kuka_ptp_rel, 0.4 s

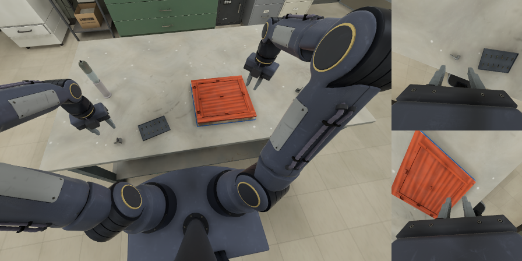R joints -20 23 -37 91 -6 66 35, 463 -327 203, 0 0 -100, -73 -68 0, 27. L joints 23 13 12 113 -28 54 25, 381 319 139, 0 0 -100, 34 -94 0, 55. Torso joints 455. Base. Camera 35 -10 689, 45 -7 -89, -16 -99 0

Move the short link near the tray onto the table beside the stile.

R: PTP_REL {A1 -4.85, A2 -11.09, A3 3.62, A4 6.16, A5 -7.84, A6 5.01, A7 -14.11}
L: PTP_REL {A1 -0.02, A2 0.19, A3 -0.01, A4 -0.05, A5 -0.09, A6 -0.09, A7 0.11}
